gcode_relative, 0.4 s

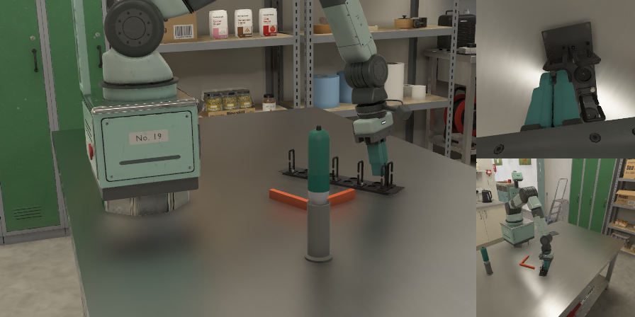R 516 -115 41, 12 -12 -99, -85 -52 -4, 6. Camera -203 -1332 449, 29 92 -26, 95 -31 -3

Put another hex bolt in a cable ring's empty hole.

G91 G1 X1.9 Y-2.1 Z-5.2 A-0.1 B-0.3 C0.2 S0.0
